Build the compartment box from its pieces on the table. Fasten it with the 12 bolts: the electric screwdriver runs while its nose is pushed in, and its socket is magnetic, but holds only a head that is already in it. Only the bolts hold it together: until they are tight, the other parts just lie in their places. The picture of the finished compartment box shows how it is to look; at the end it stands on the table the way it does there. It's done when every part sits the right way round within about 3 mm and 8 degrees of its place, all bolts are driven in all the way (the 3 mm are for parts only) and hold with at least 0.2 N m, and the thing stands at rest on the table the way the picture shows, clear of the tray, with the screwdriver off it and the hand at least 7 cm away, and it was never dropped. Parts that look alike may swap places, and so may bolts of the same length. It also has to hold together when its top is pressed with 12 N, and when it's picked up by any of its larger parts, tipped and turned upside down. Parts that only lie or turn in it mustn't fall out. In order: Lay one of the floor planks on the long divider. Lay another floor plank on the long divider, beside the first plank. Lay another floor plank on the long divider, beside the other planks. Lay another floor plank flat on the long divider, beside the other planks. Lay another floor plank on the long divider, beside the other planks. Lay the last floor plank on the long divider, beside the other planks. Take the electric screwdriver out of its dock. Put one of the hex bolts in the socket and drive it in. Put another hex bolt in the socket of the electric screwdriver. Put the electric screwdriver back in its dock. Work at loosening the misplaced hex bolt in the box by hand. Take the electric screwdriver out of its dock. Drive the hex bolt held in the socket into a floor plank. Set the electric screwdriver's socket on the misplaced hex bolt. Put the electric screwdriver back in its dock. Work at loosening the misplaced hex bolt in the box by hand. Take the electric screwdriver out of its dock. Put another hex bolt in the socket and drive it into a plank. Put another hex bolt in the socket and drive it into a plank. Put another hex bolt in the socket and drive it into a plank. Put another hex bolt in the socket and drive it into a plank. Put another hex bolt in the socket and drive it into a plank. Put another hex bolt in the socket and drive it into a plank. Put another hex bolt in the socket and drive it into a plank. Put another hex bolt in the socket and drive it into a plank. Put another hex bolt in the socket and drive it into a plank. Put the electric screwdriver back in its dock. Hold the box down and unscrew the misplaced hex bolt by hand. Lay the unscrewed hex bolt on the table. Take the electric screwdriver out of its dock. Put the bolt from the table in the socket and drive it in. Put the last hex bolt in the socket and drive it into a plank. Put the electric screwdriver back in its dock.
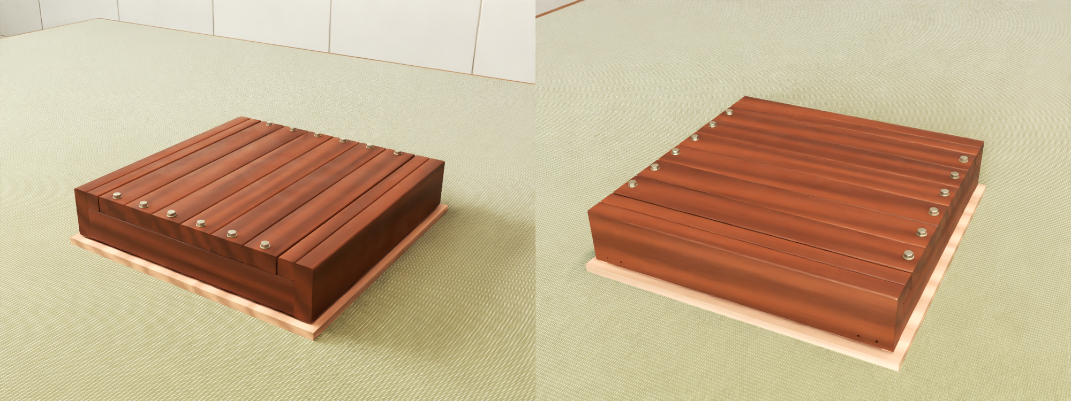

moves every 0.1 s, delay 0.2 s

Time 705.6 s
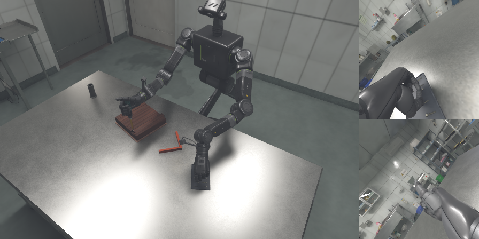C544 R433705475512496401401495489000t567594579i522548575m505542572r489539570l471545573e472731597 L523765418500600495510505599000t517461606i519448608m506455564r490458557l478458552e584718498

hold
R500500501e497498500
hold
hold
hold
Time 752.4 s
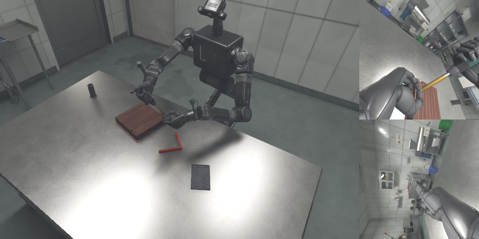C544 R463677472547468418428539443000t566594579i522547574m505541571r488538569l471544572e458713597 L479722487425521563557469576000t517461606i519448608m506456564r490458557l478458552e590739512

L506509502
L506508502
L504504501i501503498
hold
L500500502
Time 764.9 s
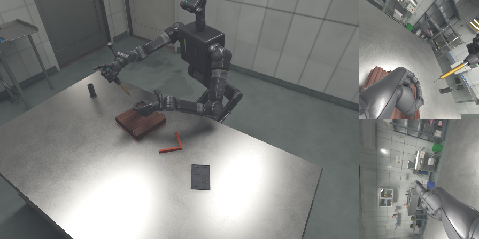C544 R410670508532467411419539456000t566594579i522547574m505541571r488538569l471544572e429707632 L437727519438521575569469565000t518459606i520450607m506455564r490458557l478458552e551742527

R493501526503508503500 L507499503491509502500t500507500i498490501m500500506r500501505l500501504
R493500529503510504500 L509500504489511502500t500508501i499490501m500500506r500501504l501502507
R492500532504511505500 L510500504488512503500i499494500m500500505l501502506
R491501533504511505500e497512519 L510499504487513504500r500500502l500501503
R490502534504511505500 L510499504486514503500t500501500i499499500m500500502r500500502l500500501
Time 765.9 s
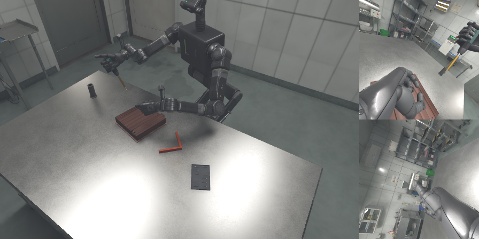C544 R401673536504481402405529490000t566594579i522547574m505541571r488538569l471544572e428720647 L446729521465547581591497541006t518468607i518438608m506456574r490460565l479461559e552737522

R490504536505513506500 L510498505486514504500
R491503535505512505500e498504520 L511499505487513503500
R491503535505512505500 L511500504487513503500
R491503535505513505500 L510499505487514503500
R491503534505513505500e499503519 L510499505487514503500
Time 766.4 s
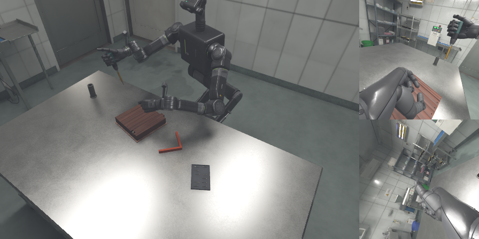C544 R395676553486487402403521511000t566594579i522547574m505541571r488538569l471544572e427723658 L451729523480563575598508520006t518468607i518438608m506456574r490460566l479461559e551733519

R490503533505513506500 L511499505486514503500
R490504534505513506500 L511500505486514504500
R490505534504512505500e501503520 L511500505487513504500
R490505534504512505500 L511499505487513503500
R489505533505512505500 L511498505486514503500
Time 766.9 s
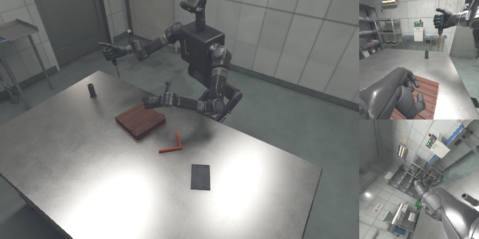C544 R389678570465493407407509534000t566594579i522547574m505541571r488538569l471544572e427725668 L456730525493579561599515492006t518468607i518438608m506456574r490460566l479461559e550730516

R489505532505512505500e501500519 L511499506486514503500
R490506531504512505500 L512500506486514503500
R492507525503510504500 L512500506487513503500
R494509520503508503500 L513500505487513503500
R496509514503506502500e503502511 L513500505487513503500
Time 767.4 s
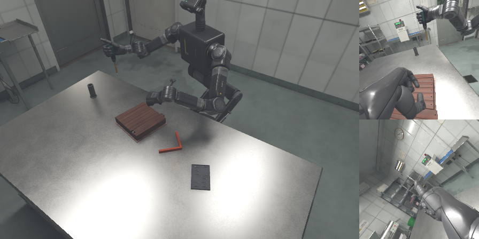C544 R382682589445495417417497555000t566594579i522547574m505540571r488538569l471544572e427726679 L462731527501592538591515462006t518468607i518438608m506456574r490460566l479461559e550727514

R498511511502504502500 L512500506487514503500
R498509507501503501500 L511500507487514504500
R499509505 L512501506487514503500
R500506502 L511503505488512503500
R501505501 L510507504489510503500
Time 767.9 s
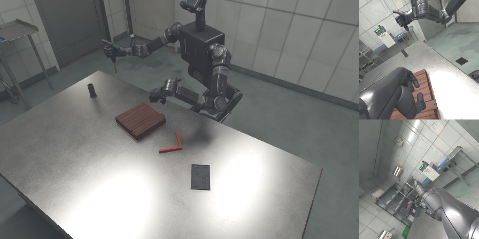C544 R379688595438495421422492562000t566594579i522547574m505540571r488538569l471544572e430728685 L468732529502599515579508439006t518468607i518438608m506456574r490460566l479461559e552724513

R501502500 L508513504492508502500
R501500500 L506518502495506501500
L504520501497503500500
L503520501
L501516501
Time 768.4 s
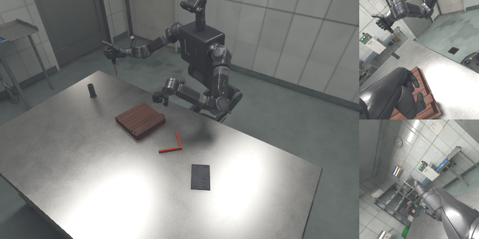C544 R379690595438495421422492562000t566594579i522547574m505540571r488538569l471544572e431730685 L472738530500600500568500427006t518468607i518438608m506456574r490460566l479461559e555725513

L501511501
L500505500
hold
hold
hold
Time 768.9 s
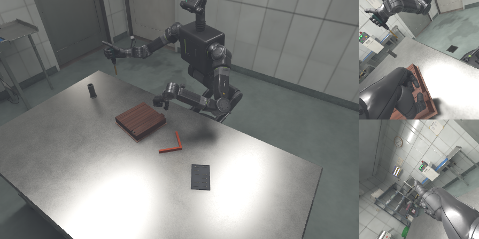C544 R379690595438495421422492562000t566594579i522547574m505540571r488538569l471544572e431730685 L472745530500600499568499427006t518468607i518438608m506456574r490460566l479461559e557728514

hold
Li500500501
Lt500504505i498494508
L501499501t500514514i497479516
Lt501530517i496465514
Lt498537511i499469507
Lt499525503i501479499
Lt498514499
Lt499506499
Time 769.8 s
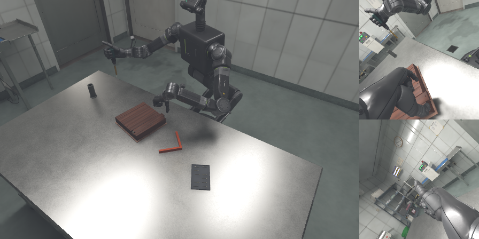C544 R379690595438495421422492562000t566594579i522547574m505540571r488538569l471544572e431730685 L472745530500600499568499427053t518497625i514403625m506456574r490460566l479461559e557728514

Lt499503499
hold
hold
hold
hold
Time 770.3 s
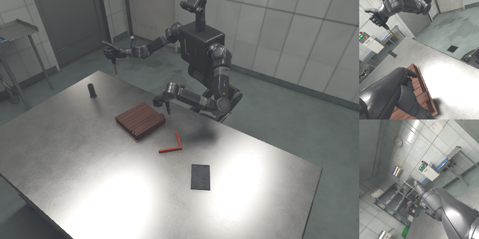C544 R379690595438495421422492562000t566594579i522547574m505540571r488538569l471544572e431730685 L472745530500600499568499427072t515512623i515394623m506456574r490460566l479461559e557728514

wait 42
L501500500t500491501i500510502
L500504500t500486501i500516502
L499509500t500485501i500516501
L498512500t500487500i500512500
L498513500t499486500i500512500
L499513500500501501500t500497500i500502500
L500512500t500494500i500505500m500500499r500500499l500500499
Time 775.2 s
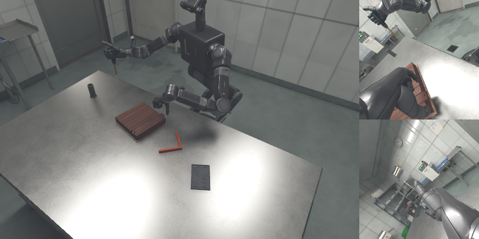C544 R379690595438495421422492562000t566594579i522547574m505540571r488538569l471544572e431730685 L472748530500600499568499427046t516495624i515413625m506456574r490460566l479461559e558729515

L501511500500500500500t500492500i500507500m500500497r500500497l500500497
L501509501
L500507500t500493499i500507499m500500497r500500497l501500497
L499505499t500501500i500499500m500501500r500500499l501500500
L499503499t500502500i500498500m500500503r500500502l500500503
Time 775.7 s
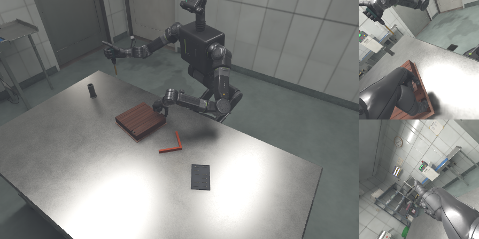C544 R379690595438495421422492562000t566594579i522547574m505540571r488538569l471544572e431730685 L471755530500600500568500426027t515482624i515424625m506456572r490460563l479461557e559731516

L499501500r500501503
Lr500500502
L500498500r500500502l500500501
hold
hold
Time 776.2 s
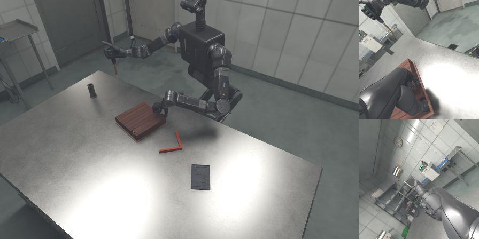C544 R379690595438495421422492562000t566594579i522547574m505540571r488538569l471544572e431730685 L470756529500600500568500426028t516482624i515424625m506456574r490460565l479461559e558732517

hold
Lt499495500i500505500
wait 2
Lt499496500i500504500
Li500504500
Lt499496500i500504500
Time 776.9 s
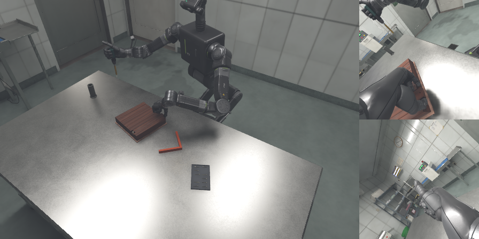C544 R379690595438495421422492562000t566594579i522547574m505540571r488538569l471544572e431730685 L470756529500600499568500426021t516478624i515428625m507456574r490460566l479461560e558731517

Lt500496500i500504500
Lt500495500i500504500
Rt497502500l500500498 Lt499501500i500504500
Rt496502500i500500497m500501496r500501497 Li500505500
Lt499494499i500504499r500500499
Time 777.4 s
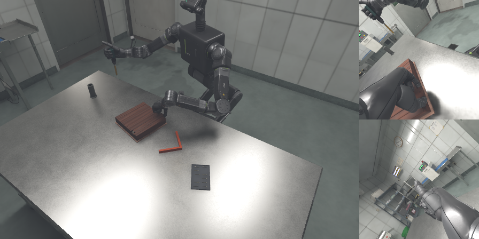C544 R379690595438495421422492562000t565595579i522547573m505541569r488538567l471544572e431730685 L470756529500600499568500426014t516474625i515434625m507456574r490460566l479461560e558731517

Rt500500501 Lt500488498i501507498m500500497r500500497l500500498
Rt502499500m500501496l500500499 Lt501483496i502510497
Rr500501497 Lt501485496i502511496m500500497r500500497l501500497
Li502513496m500500497r500500497
Rm500501496 Lm500500497r500500497l501499497
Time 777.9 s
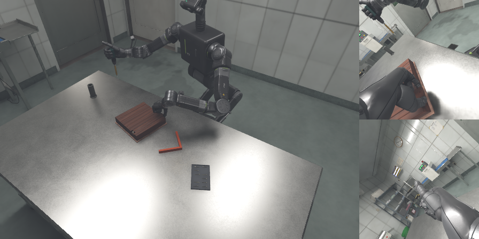C544 R379690595438495421422492562000t564595580i522547572m505540568r488538566l471544571e431730685 L470756529500600499568500426012t516473625i515436625m507456571r490460563l479461558e558731517

Ri500500497r500501497 L502499502m500500497r500500497
Rl500500499 L504499503m500500497r500500497l500500498
L506499505m500500497l500500498
Ri501500497r500501497 L507499507m500500497r500499498l500500498
Rm500501496 L508499507m500500497l500499498
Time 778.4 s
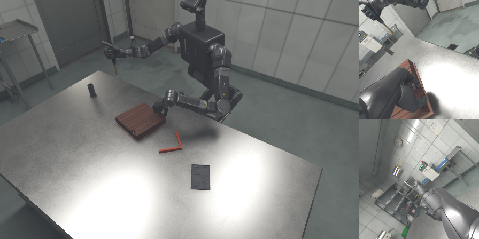C544 R379690595438495421422492562000t565595579i522546572m505540568r488537566l471544570e431730685 L471756530500600499568500426012t516473624i515436625m507456567r491460559l480460554e559732517

L507499506m500499498r499499499
Ri500500497 L506498505r499499499
Rr500501497 L505499504t500487497i501512497l500499499
Lt500494499i501505499
Lt500501500i501500500m500501500r501501501l500501500
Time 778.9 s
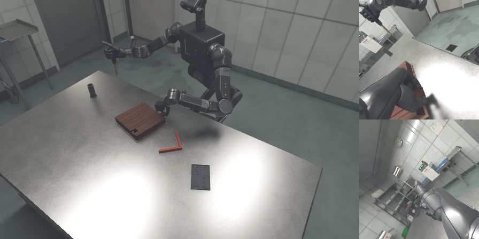C544 R379690595438495421422492562000t565595579i522546571m505540568r488537565l471544570e431730685 L474756533500600499568500426012t516472624i515436625m507455563r490459557l479459552e562732517

Ri500500497m500501496 Li500499500l500501501
Lt500502500i500499500
Lt500502500i500498500
Rr500501497l500500499 Lt500504500i500496500
Lt500508500i500491500m500501505r500501502l500500503
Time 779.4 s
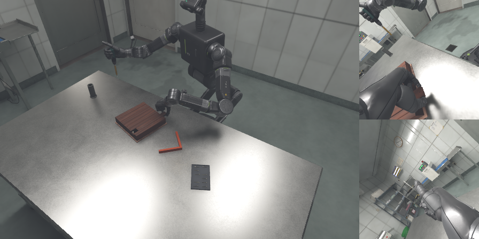C544 R379690595438495421422492562000t565595579i522546571m505539567r488537565l471544570e431730685 L475756533500600499568500426015t516475625i515433626m507456563r491460558l478460552e563732517

Lm500500506r499499505l500501503
Lm500499507r499499505
Lm499500506r500501503l500500502
Ri500500497r500501497 Lr500501503l500500502
Lm500500503r500500502
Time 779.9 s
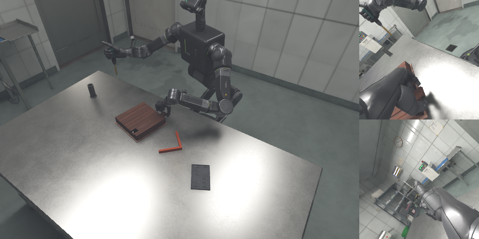C544 R379690595438495421422492562000t565595579i522546571m505539567r488537565l471544570e431730685 L475756533500600499568500426028t515483625i515424626m507456570r490459563l478461555e563732517

Lr500500502l500500502
Lm500500501
Lr500500501l501500502
hold
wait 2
L501496501
